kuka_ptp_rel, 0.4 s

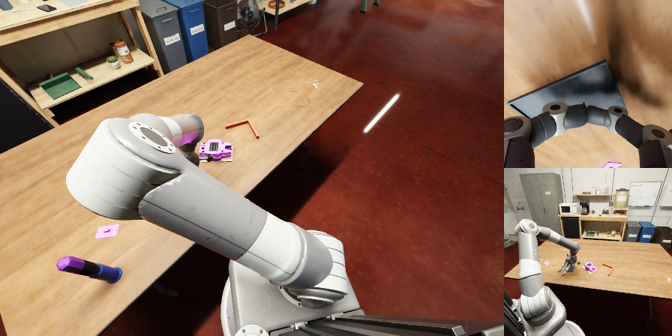R joints -71 45 -53 111 49 69 133, 471 333 31, -10 30 -95, -99 -16 5, 0, tips 0 -11 157, 30 117 163, 0 6 160, -30 116 164. Torso joints 649. Base. Camera 11 143 747, 56 -11 -82, -19 -98 0

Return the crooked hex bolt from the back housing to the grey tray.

PTP_REL {A1 0.15, A2 0.31, A3 0.24, A4 -0.07, A5 0.35, A6 -0.14, A7 -0.13}
